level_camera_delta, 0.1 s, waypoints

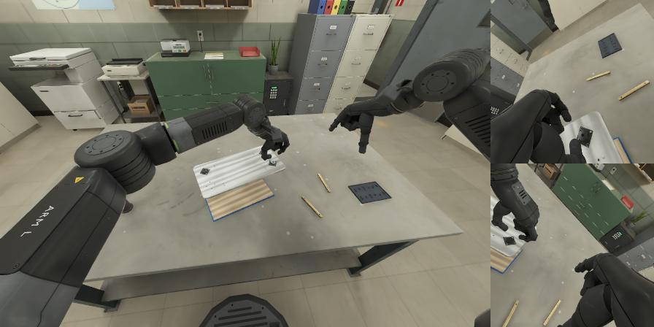R 302 280 407, 0 100 0, -37 -1 93, 71, tips 15 -12 123, 15 105 124, 6 43 74, -10 40 66, -21 39 60. L 105 390 447, 0 100 0, -85 0 -52, 17, tips 17 -25 106, 17 -69 108, 7 -44 74, -10 -40 66, -22 -39 59. Base. Head -7 40. Camera 1371, 0 69 72, 100 0 0

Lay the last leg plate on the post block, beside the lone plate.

R500500500501500500500t500500500i501500500m500501500r500500501l500500501 L500470500500501501501t500500500i499500499m500500500r500500500l500500500 B500500500 E502500
